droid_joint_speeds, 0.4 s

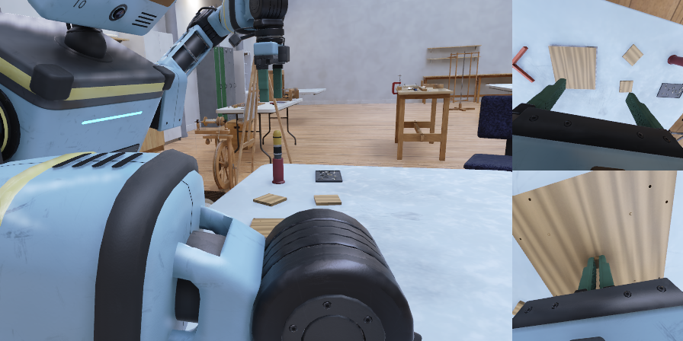R joints 120 47 -99 61 -86 81 -61, 624 -429 69, 0 0 -100, 97 -25 0, 7. L joints 16 125 37 117 129 -90 43, 387 321 334, 0 1 -100, 0 100 1, 110. Torso joints 359. Base. Camera 648 -603 385, -31 92 -24, 95 31 -4

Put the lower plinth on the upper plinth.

[0.03, 0.09, 0.05, 0.34, -0.05, 0.07, -1.07, 1.00, 0.00, 0.00, 0.00, 0.00, 0.00, 0.00, 0.00, 0.00, 0.000, 0.000, 0.000, 0.000]
